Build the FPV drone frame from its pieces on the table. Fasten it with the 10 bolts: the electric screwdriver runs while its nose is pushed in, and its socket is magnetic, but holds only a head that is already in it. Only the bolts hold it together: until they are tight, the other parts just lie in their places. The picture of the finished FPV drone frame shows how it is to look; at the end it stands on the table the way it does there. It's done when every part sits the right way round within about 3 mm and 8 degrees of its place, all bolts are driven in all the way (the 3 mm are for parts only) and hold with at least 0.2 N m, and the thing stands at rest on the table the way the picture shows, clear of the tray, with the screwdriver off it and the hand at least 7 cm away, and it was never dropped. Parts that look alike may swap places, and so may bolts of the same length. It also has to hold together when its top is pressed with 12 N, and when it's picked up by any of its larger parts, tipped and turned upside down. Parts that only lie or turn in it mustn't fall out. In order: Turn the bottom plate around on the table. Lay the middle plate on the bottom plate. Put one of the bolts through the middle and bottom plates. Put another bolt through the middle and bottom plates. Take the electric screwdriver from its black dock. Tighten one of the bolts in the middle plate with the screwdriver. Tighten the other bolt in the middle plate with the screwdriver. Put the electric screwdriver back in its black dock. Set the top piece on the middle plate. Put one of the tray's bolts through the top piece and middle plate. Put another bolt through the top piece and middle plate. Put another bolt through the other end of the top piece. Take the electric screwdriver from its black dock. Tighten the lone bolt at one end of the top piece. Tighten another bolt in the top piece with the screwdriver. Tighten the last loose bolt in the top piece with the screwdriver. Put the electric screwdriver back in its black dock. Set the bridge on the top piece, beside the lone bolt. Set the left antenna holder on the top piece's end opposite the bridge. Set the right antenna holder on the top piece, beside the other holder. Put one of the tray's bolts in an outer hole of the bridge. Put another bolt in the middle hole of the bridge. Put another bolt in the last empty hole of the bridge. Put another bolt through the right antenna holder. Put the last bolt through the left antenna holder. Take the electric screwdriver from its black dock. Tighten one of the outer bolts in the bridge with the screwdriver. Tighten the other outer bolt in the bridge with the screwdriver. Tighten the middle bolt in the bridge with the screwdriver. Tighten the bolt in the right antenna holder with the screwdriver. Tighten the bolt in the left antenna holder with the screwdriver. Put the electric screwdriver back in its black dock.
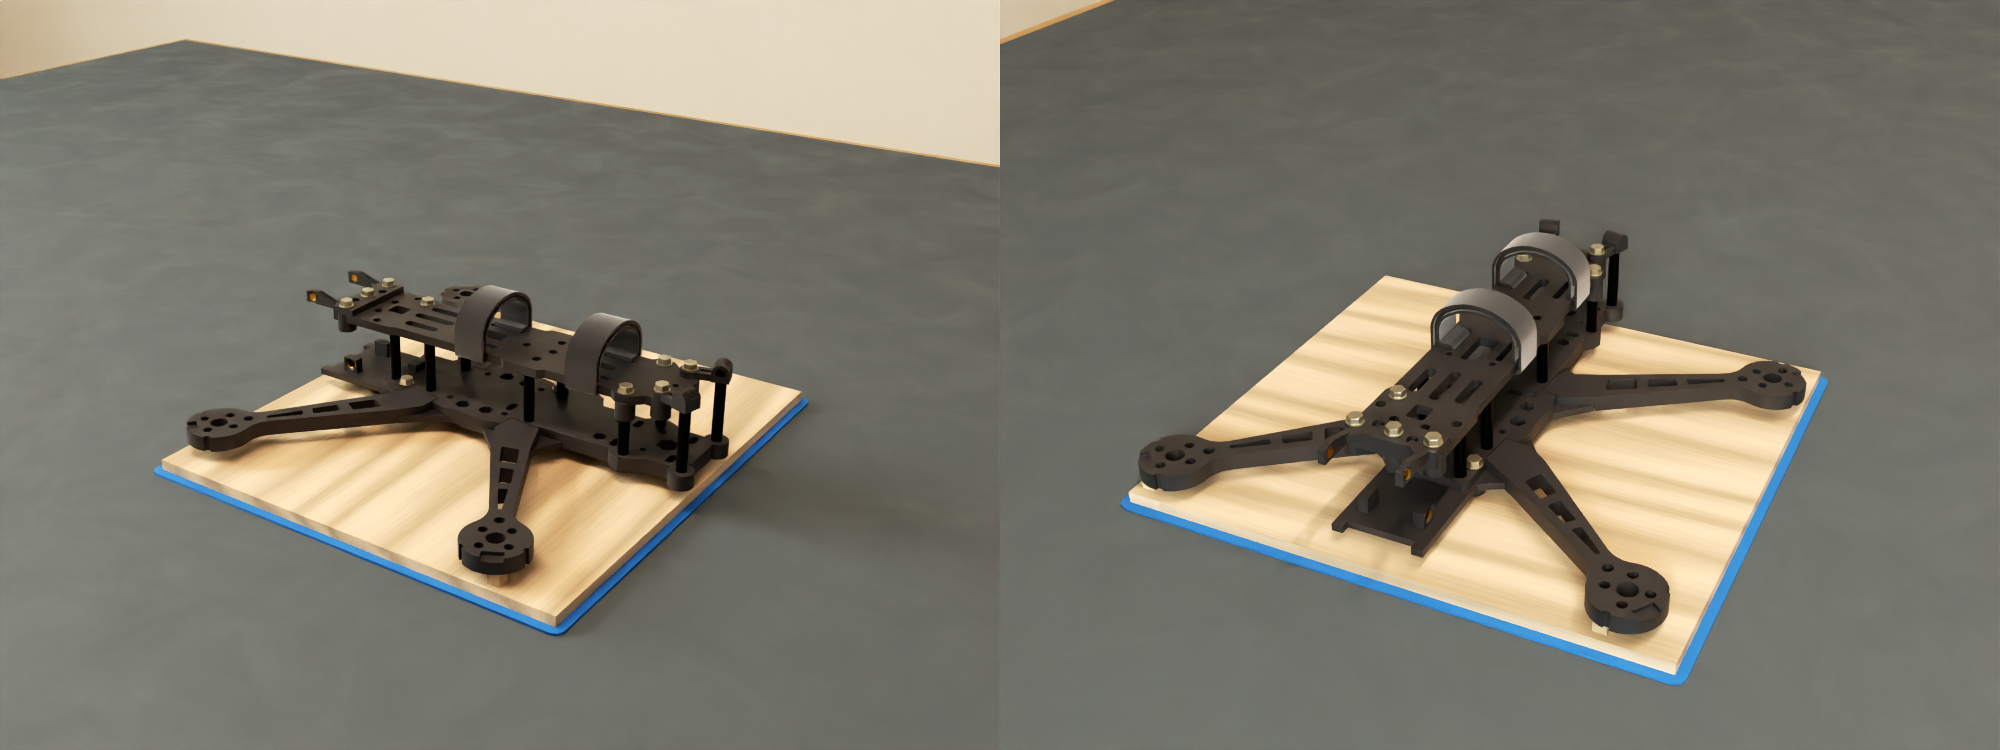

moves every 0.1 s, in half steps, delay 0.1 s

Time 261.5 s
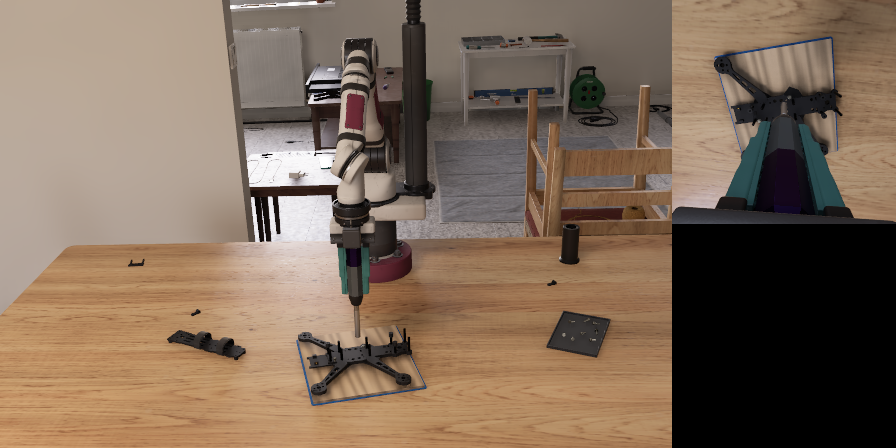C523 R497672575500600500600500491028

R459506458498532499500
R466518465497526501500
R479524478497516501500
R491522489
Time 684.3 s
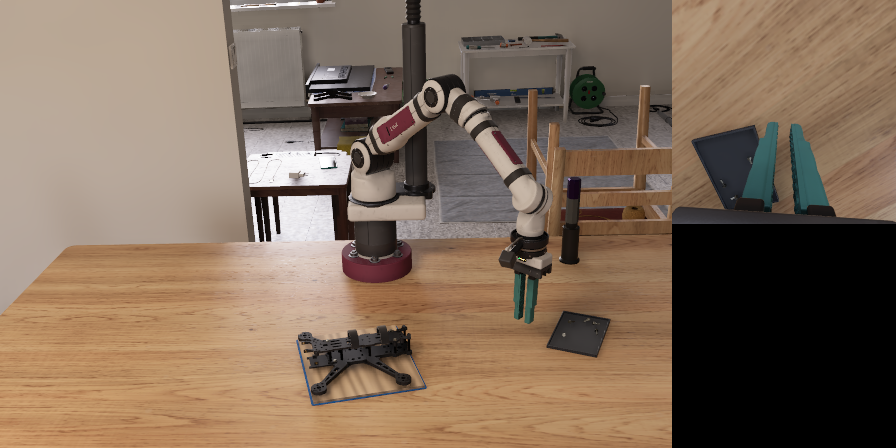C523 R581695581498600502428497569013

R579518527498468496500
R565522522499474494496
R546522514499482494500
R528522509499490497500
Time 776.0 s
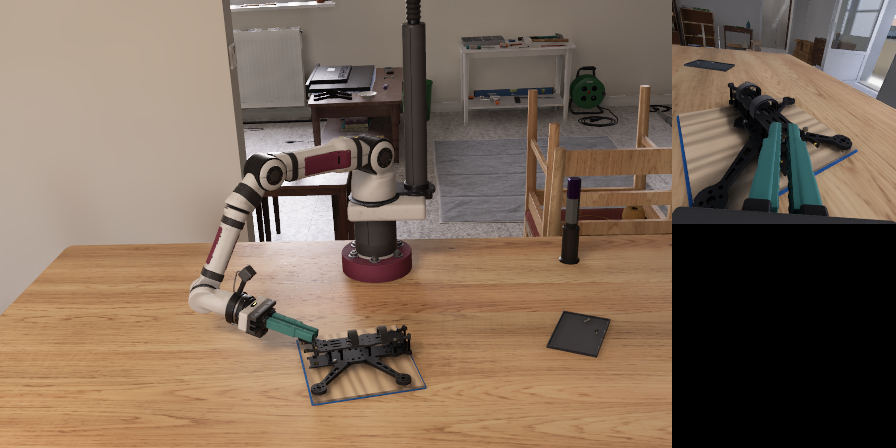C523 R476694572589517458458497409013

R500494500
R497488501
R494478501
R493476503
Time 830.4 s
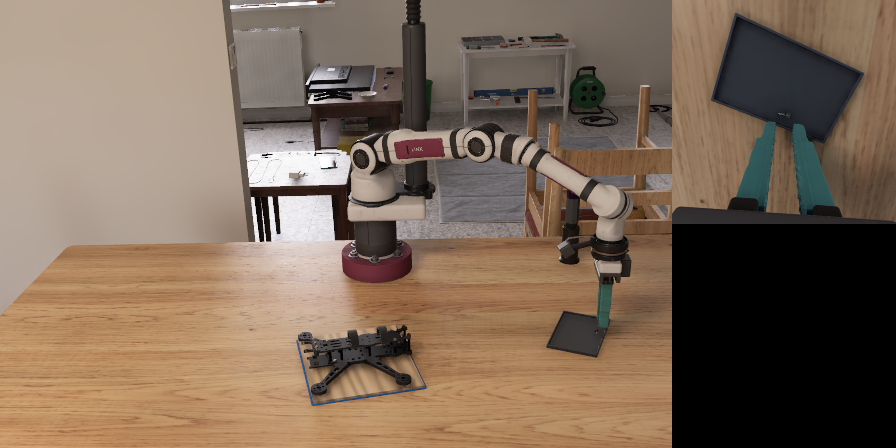C523 R619702587500600500516500599018

R493510500
R486516500
R482518502
R483520503
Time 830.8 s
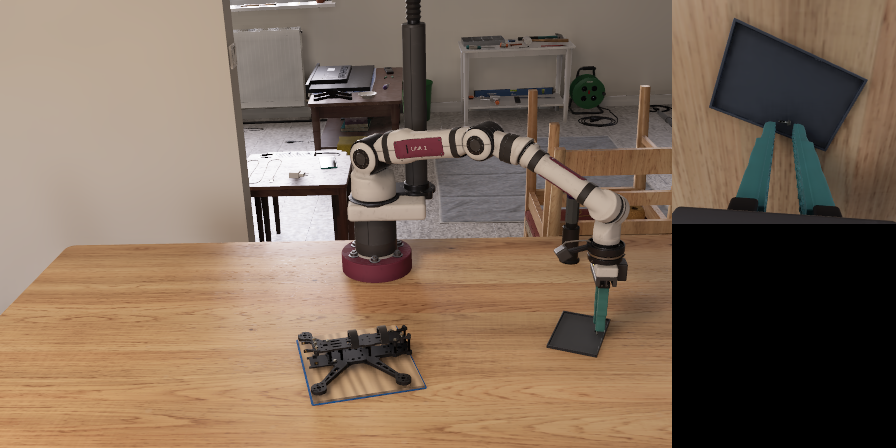C523 R616705587500600500516500599018

R489518502
R497514501
R500510500
R500506500500500500497
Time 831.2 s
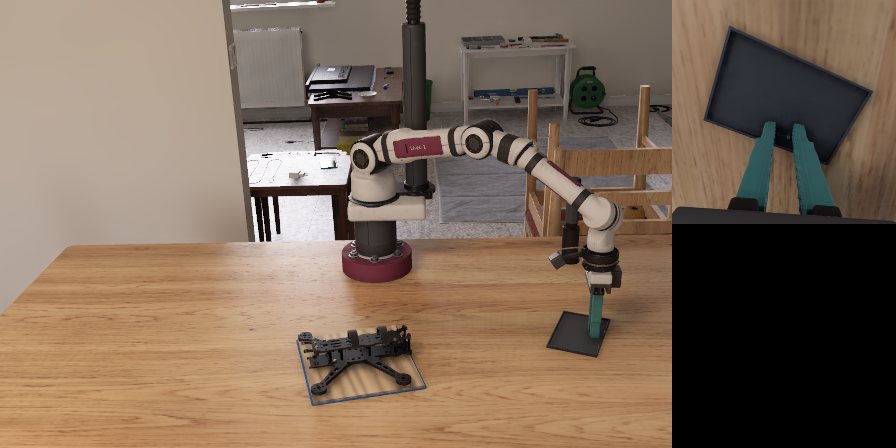C523 R615708587500600500516500599018

hold
hold
R499504502500500500497
hold
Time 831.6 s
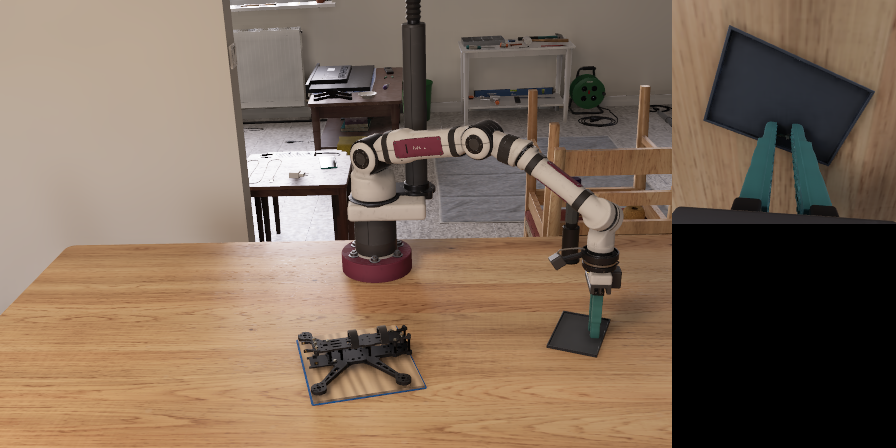C523 R615708587500600500516500599014

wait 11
R499500502
R499496502
R499492504
R497492505
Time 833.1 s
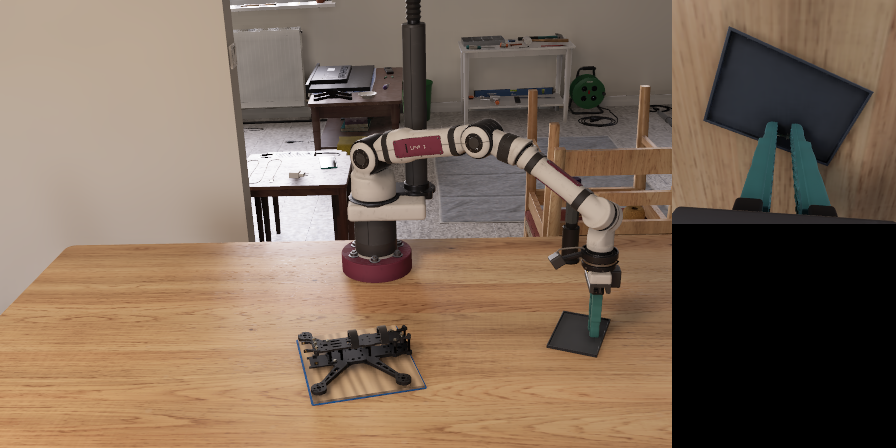C523 R615707587500600500516500599014

R497498505
R496504502
R498508503
R499508502500500500505
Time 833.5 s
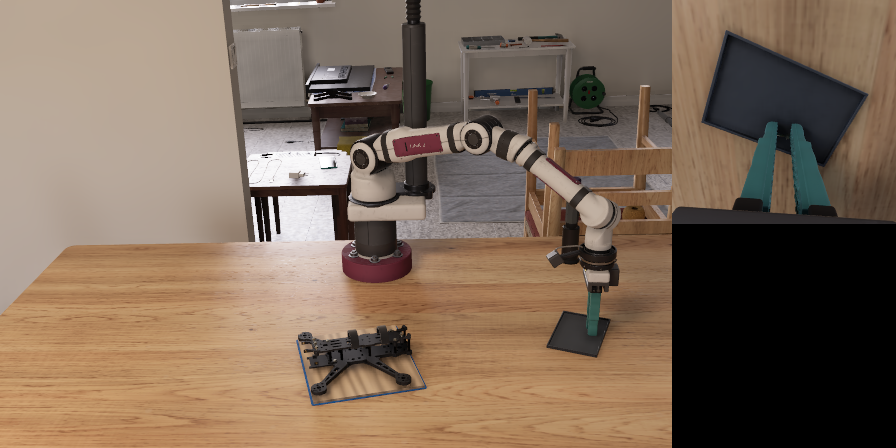C523 R614708588500600500516500599014

hold
hold
hold
hold
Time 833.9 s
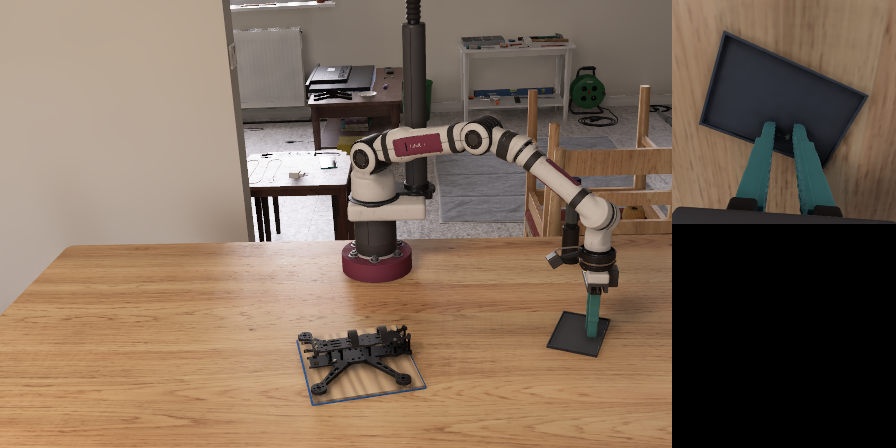C523 R614708588500600500516500599019

R500498500500502500500
R501492498500506500500
R501486498500522500500
R501482498500540500497
R501486498500560500507
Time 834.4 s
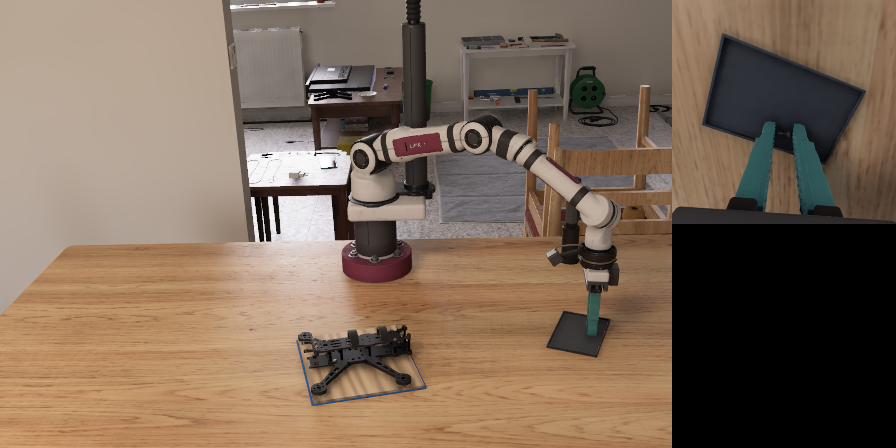C523 R614706588500600500527500596019

R502490497500576500500
R502492497502586501500
R503492499502588501500
R504494498500590500497
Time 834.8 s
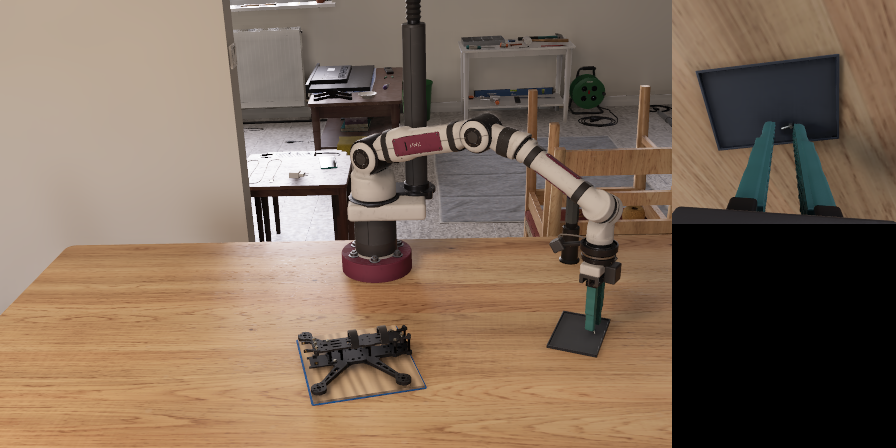C523 R615704587500600501575500567016

R502494497500590500500
R502494497500584500500
R502494497500578500500
R501496498500560500500
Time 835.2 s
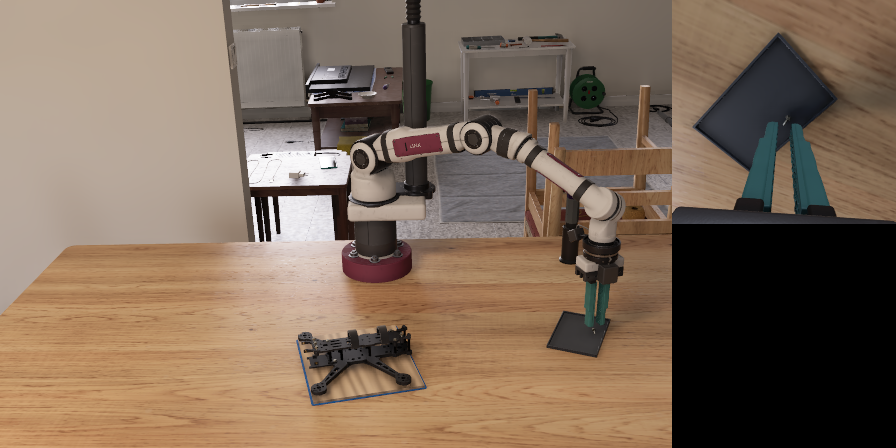C523 R615702587500600501600500509013

R501498498498540499500
R501500498498520499500
R500500500500506500503
hold
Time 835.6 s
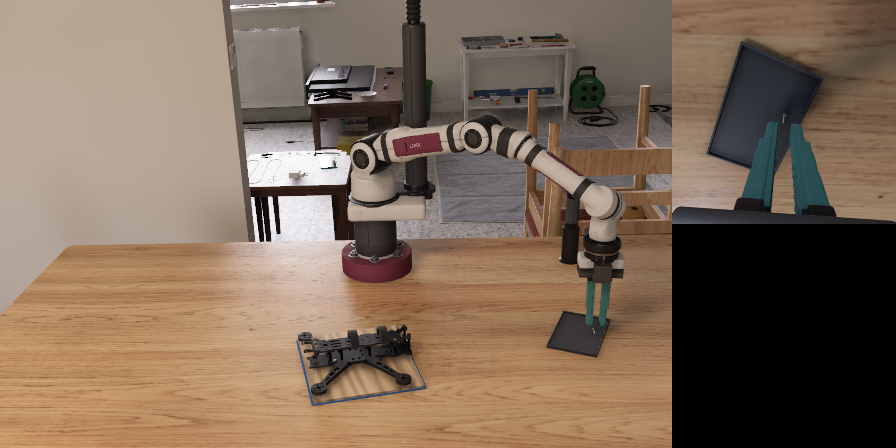C523 R616702586500600500599500483013

hold
R500500500500500500497
hold
hold
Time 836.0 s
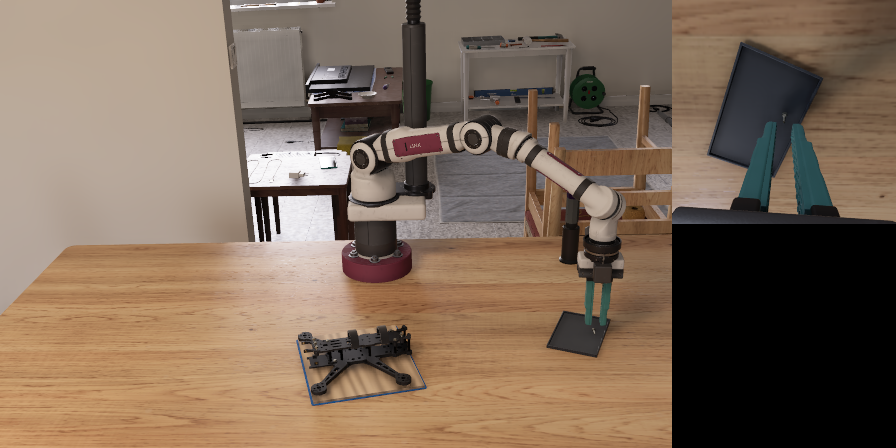C523 R616702586500600500599500483016

hold
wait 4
R500500500500500500503
hold
hold
